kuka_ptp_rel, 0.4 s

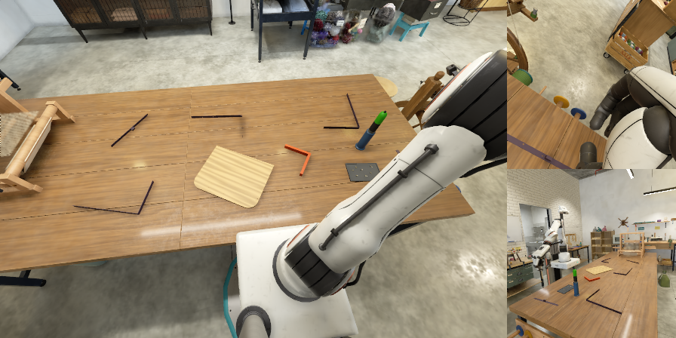R joints 56 25 88 -43 46 41, 404 -613 249, -1 0 -100, 1 -100 0, 9, tips 24 44 155, 25 89 157, 9 62 105, -14 57 93, -30 56 84. Torso joints 497. Base. Camera 10 146 789, 53 -6 -85, -12 -99 0

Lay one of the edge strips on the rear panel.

PTP_REL {A1 1.93, A2 6.41, A3 0.01, A4 -2.93, A5 -5.74, A6 7.64}
GRIP(9.0)
